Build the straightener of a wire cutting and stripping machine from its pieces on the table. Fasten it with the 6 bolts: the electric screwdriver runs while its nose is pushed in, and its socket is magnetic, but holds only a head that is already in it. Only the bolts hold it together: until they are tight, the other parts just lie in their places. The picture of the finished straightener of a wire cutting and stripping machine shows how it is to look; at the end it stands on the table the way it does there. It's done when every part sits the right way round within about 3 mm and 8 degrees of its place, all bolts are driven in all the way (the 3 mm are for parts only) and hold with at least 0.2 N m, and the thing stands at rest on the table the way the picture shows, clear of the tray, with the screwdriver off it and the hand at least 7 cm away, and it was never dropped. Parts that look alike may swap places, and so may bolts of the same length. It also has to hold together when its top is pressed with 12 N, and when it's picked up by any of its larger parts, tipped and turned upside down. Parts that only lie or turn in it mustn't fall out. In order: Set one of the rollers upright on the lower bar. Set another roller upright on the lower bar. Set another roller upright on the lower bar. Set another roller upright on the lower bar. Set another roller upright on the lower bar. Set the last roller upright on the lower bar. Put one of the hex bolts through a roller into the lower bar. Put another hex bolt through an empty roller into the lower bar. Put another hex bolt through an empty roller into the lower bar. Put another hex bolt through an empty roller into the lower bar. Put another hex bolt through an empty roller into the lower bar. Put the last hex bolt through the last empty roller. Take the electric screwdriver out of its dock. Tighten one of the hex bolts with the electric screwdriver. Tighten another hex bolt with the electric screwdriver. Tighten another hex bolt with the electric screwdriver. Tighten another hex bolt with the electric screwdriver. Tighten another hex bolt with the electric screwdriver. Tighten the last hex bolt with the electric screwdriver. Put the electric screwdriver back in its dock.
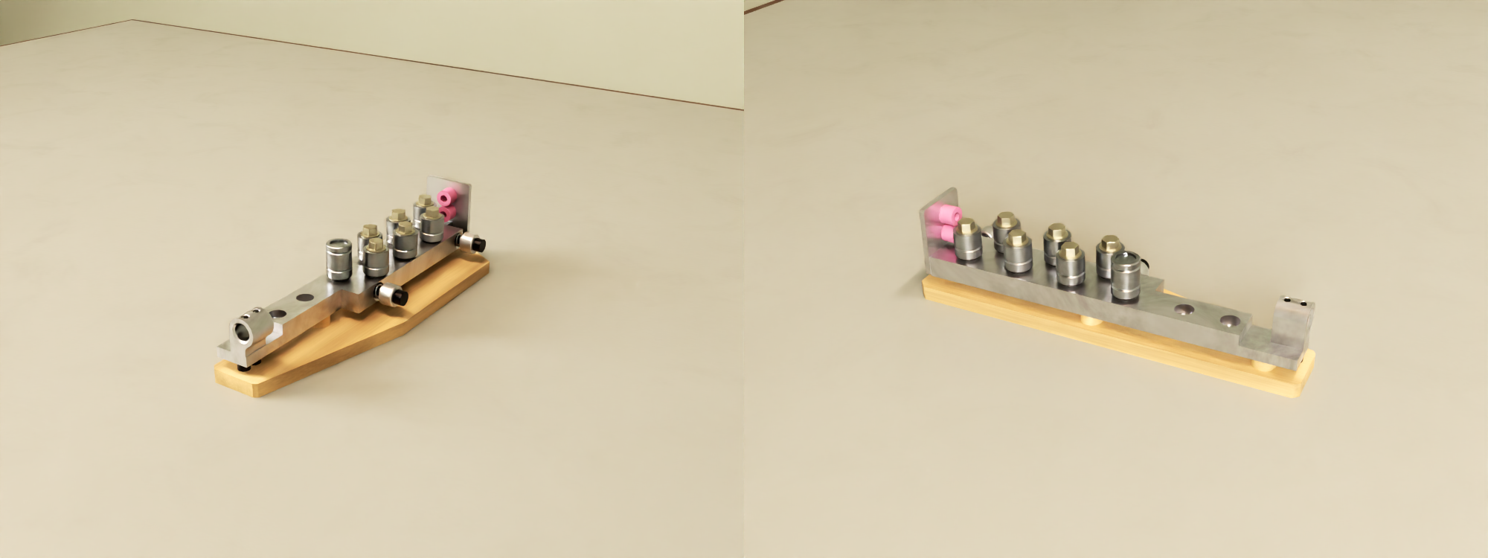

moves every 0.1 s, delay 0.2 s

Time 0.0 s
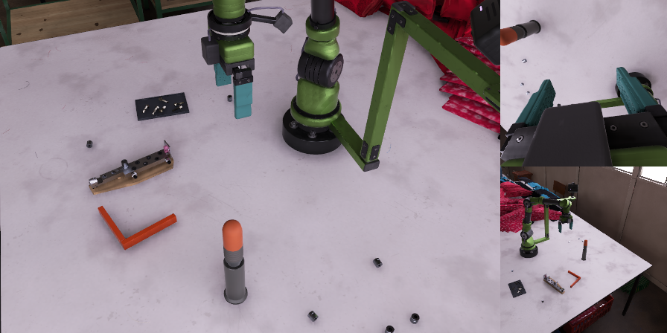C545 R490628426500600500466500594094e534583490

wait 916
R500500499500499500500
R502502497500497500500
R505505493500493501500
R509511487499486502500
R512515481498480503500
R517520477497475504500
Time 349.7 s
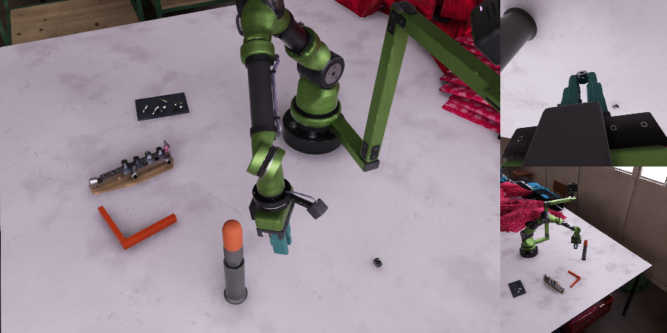C545 R512694395519598494527501596014e504602465

R473493545501474486500
R471493542502473486500e474514520
R471493541504473486500
R472494541506473486500
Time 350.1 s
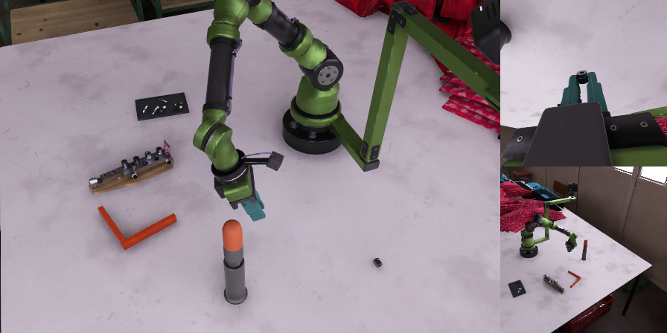C545 R501691414538592503489501599014e493603479

R472496539507472486500
R472498536508472487500
R473498534509473488500
R472497533510473489500
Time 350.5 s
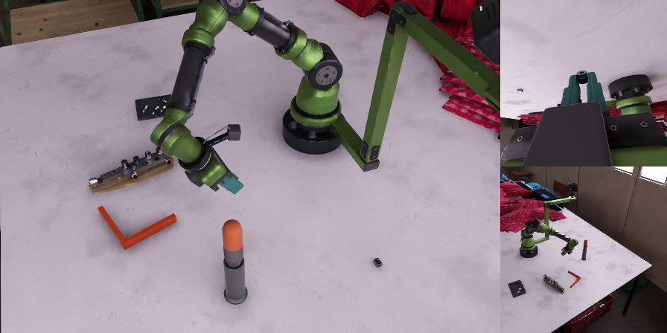C545 R489689432550582528450501587014e485609483

R471498532512472491500
R471499530513472492500
R471499528513472493500
R470500528514472494500
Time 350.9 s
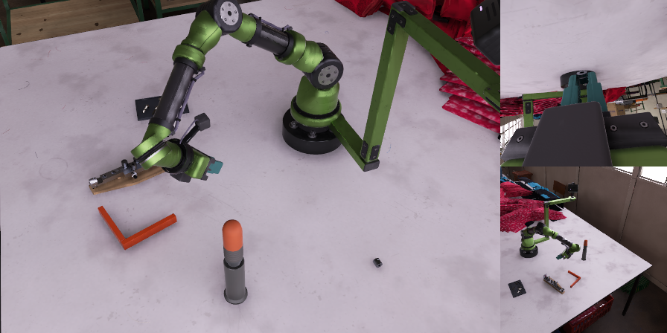C545 R477688446543569559419500559014e483614477

R468501527515472495500
R468501525515472497500
R468502523514472499500e504503490
R467503520514472500500
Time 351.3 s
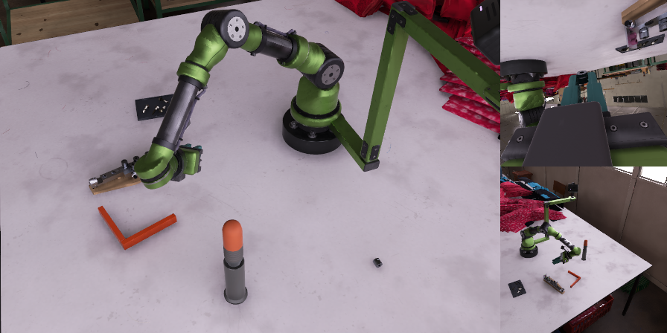C545 R464688459519551584402501521014e487616468

R468504518515472502500
R469505516514472504500
R471507512513474504500e498504498
R474508508511477504500
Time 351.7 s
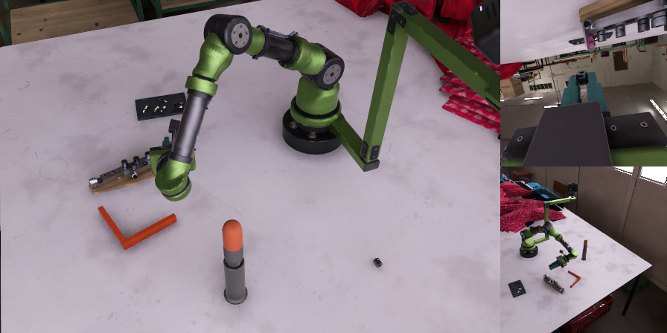C545 R450689468481532593402500480014e488617464

R480509505508482504500
R487512502505487504500
R493515501503493502500
R498517501
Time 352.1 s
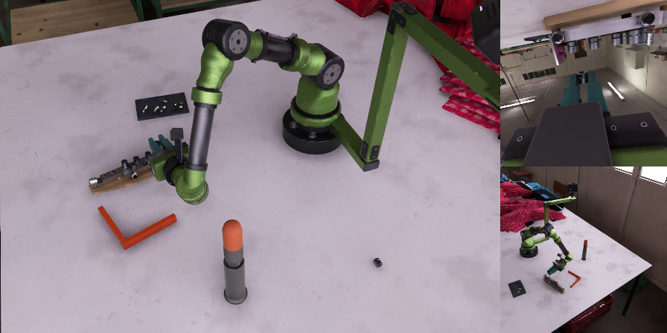C545 R440693472451516586413501451014e487619463

R500514500500499501500
R500510500
R500506501500500500500
hold
